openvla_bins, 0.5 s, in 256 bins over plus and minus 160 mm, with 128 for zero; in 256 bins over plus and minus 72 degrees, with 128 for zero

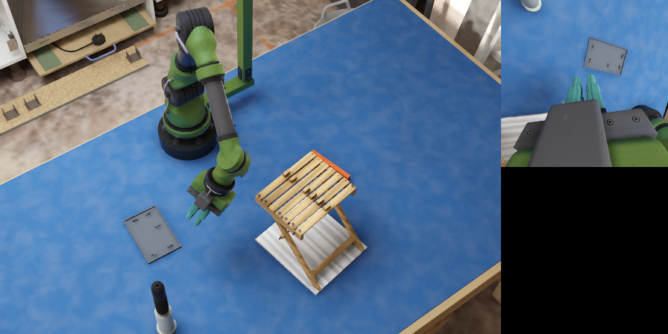R -131 118 1693, -43 61 67, -78 -63 7, 12. Camera 1605, 0 -59 -81

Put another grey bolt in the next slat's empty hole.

74 168 183 118 168 137 33
